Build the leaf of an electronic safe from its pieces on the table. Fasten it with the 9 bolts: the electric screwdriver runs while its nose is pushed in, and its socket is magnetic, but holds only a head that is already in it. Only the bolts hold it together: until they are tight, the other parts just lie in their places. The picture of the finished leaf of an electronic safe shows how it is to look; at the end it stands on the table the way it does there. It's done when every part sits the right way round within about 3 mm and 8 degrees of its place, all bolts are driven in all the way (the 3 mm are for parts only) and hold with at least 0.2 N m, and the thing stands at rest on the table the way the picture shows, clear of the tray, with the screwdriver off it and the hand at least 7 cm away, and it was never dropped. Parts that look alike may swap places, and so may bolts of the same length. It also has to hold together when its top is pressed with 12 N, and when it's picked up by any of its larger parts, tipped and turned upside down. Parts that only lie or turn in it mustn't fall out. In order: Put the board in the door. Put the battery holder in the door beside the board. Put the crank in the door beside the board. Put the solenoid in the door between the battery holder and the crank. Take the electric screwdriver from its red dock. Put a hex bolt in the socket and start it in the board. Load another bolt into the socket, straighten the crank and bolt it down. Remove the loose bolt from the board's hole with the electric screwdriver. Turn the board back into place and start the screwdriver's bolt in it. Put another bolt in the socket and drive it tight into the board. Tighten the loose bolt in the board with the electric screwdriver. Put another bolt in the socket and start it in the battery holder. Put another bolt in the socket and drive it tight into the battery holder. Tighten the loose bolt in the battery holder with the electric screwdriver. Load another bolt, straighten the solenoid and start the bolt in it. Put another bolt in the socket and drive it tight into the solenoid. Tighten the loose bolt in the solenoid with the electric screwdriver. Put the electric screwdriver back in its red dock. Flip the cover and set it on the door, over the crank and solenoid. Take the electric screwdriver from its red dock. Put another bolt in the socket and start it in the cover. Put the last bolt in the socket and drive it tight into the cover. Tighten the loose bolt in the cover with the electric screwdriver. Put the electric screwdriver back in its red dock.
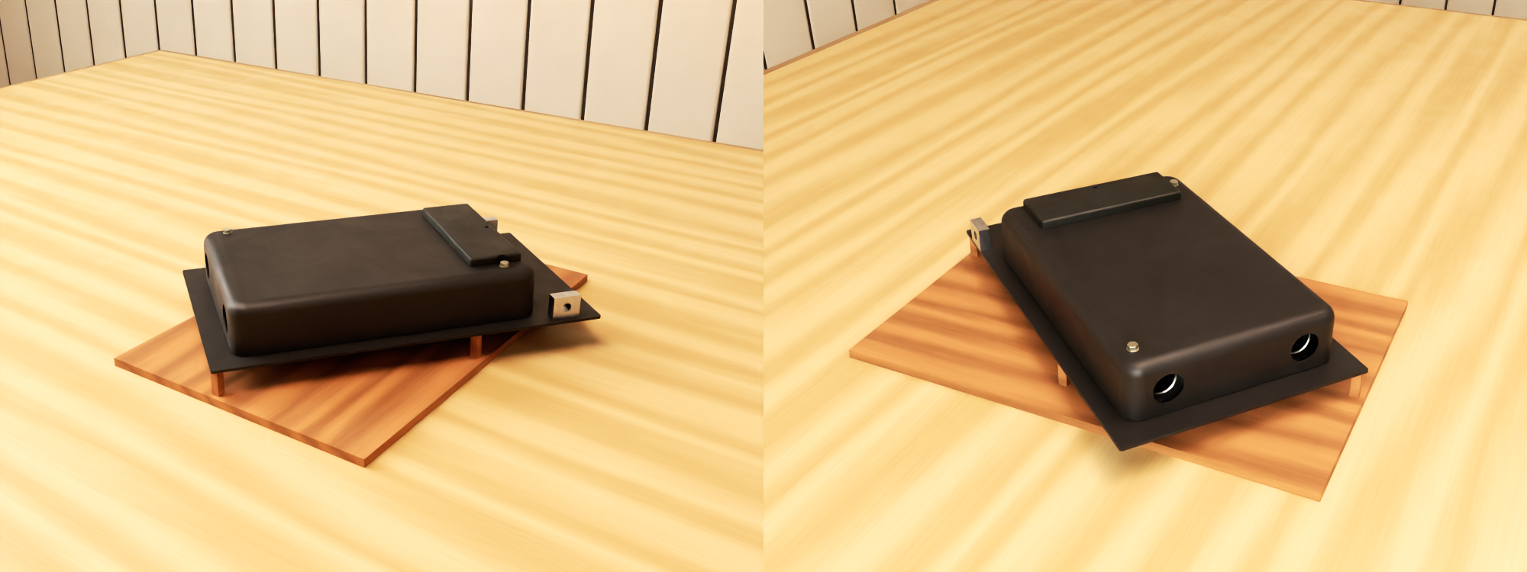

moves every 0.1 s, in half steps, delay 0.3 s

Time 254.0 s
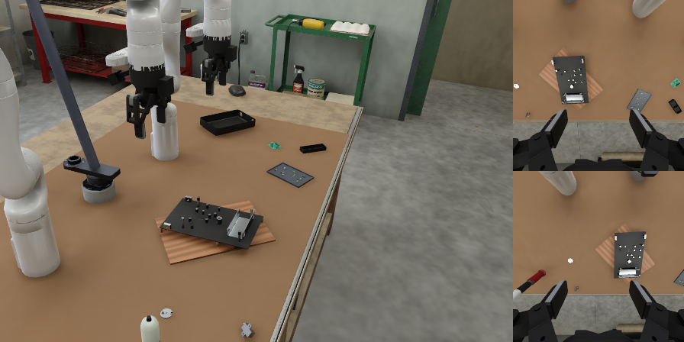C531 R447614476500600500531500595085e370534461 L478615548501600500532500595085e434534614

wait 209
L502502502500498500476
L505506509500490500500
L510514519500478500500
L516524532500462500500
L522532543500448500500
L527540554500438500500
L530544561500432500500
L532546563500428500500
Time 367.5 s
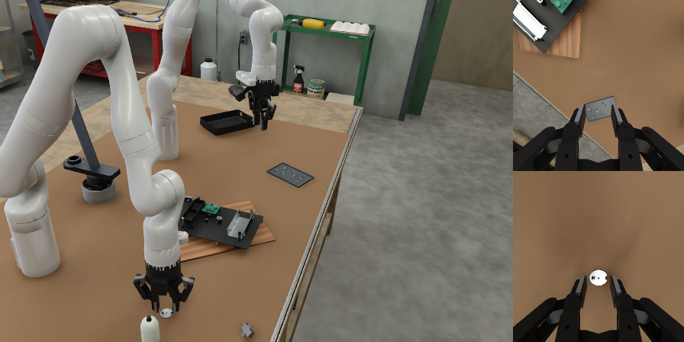C531 R460705427499600500600501500036e431554444 L512650571501600500448500585038e454538614

hold
R500500500
hold
hold
hold
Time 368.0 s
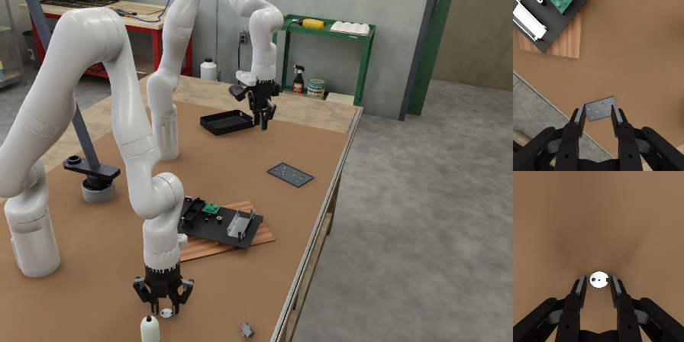C531 R460706427500600499600500500036e432555444 L512650571501600500448500585038e454538614

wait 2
R500502500
R500504500
R500506502
R500504500
R500504500
R500504500
R500506500
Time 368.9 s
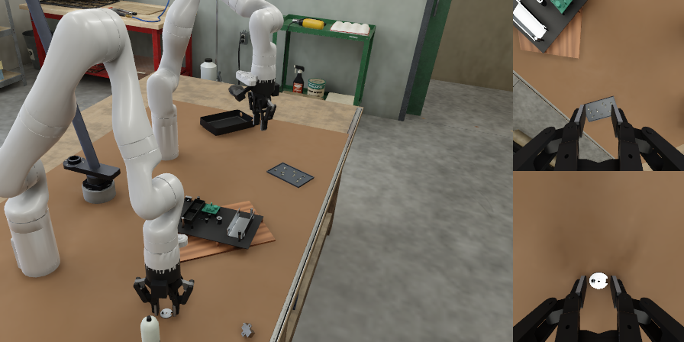C531 R460707427500600499600500500036e432555444 L512650571501600500448500585038e454538614

R500500500
hold
hold
hold
hold
hold
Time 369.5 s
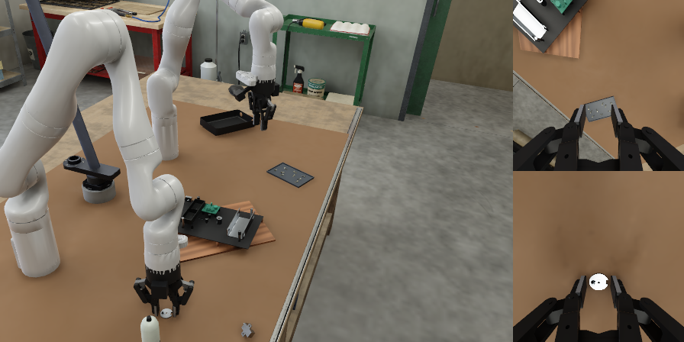C531 R460707427500600500600500500036e433555443 L512650571501600500448500585038e454538614

hold
hold
hold
R500500500500500500464
hold
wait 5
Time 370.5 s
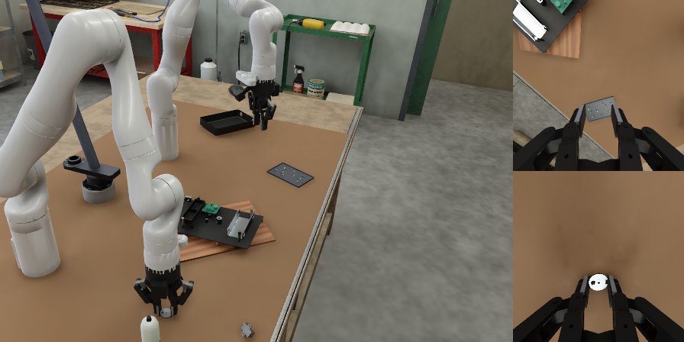C531 R460707427500600500600500500026e432555443 L512650571501600500448500585038e454538614

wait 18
R500498500
R500494500
R500480500
R500464500
R502448502
R501434504
R504430515
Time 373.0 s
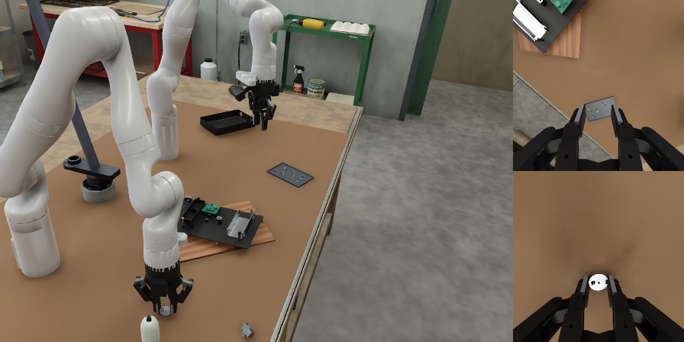C531 R460705427500600499600500500026e431554444 L512650571501600500448500585038e454538614

R510438532500504500500
R519458557500506502500
R524476576500508502500
R526488590500508502500e503498557
R530492597500508500500
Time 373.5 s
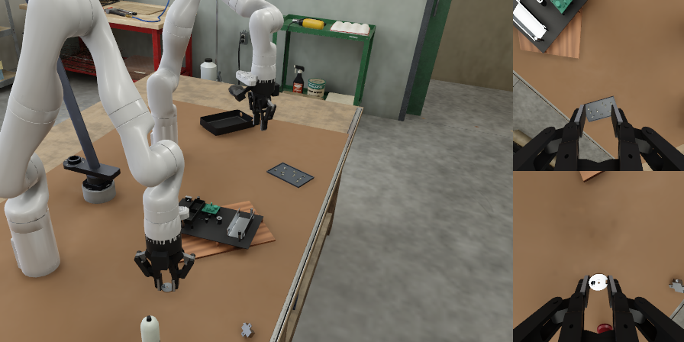C531 R461689432500600500600500498026e419546451 L512650571501600500448500585038e454538614

R531496599500508500500
R530498597500510500500
R530498597500510500500
R533494599502508498500
R531496599502508500500e509510556
